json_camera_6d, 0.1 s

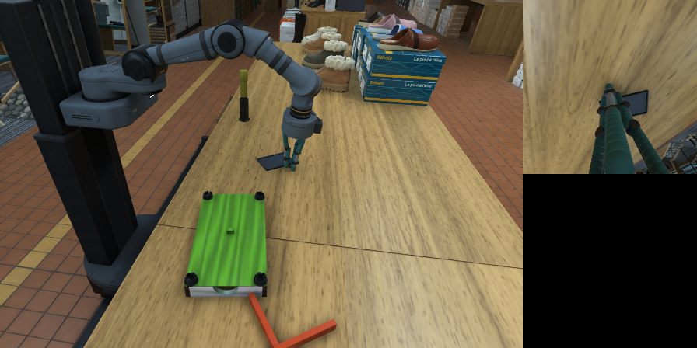R 101 -32 1094, -8 75 65, -56 51 -65, 16. Base. Camera 610, 2 -82 -57
{"arm": {"position": [0.101, -0.032, 1.094], "rotation": [0.822, 0.420, -0.385, -0.564, 0.507, -0.652], "gripper": 0.016}, "base": [0.000, 0.000, 0.000]}

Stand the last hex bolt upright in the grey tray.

{"arm": {"position": [0.100, -0.036, 1.096], "rotation": [0.812, 0.490, -0.316, -0.569, 0.549, -0.612], "gripper": 0.016}, "base": [0.000, 0.000, 0.000]}
